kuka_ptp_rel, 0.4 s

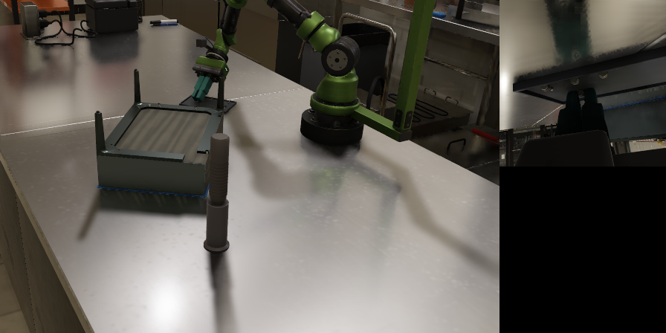R joints 52 53 -35 99 40 100 -5, 228 -353 22, 63 37 -68, -51 86 0, 6. Camera 977 1098 604, -49 -75 -44, -85 52 5

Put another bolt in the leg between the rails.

PTP_REL {A1 -2.67, A2 -6.86, A3 -3.02, A4 5.57, A5 -1.44, A6 -2.17, A7 0.79}
GRIP(0.0)
